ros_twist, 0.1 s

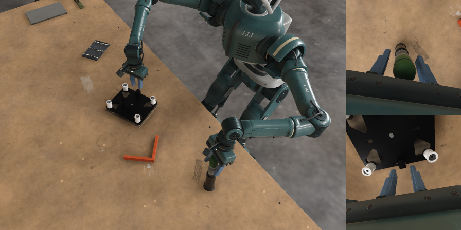R 518 -201 96, 0 0 -100, 42 -91 0, 30. L 523 376 169, 25 -3 -97, -13 -99 0, 56. Base. Camera 988 813 1256, -34 -52 -78, -83 55 0

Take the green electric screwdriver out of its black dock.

right_twist: {linear: {x: -0.072, y: -0.111, z: 0.092}, angular: {x: 0.00, y: 0.00, z: 0.00}}
right_gripper: {position: 0.030}
left_twist: {linear: {x: 0.002, y: 0.000, z: -0.011}, angular: {x: 0.00, y: 0.00, z: 0.00}}
left_gripper: {position: 0.016}
cmd_vel: {linear: {x: 0.000, y: 0.000}, angular: {z: 0.00}}
